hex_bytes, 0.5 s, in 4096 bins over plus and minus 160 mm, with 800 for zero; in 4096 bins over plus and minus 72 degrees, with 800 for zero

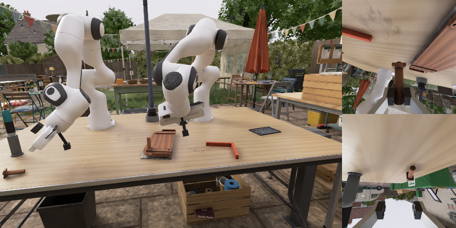R -561 288 670, -69 66 -31, 42 0 -91, 44. L 49 247 796, 16 74 65, -98 21 0, 14. Camera 380, -1 25 97, 100 3 0

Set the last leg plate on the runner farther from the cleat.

741983A1B7F97F37FD722A5AADD640795752938FFF
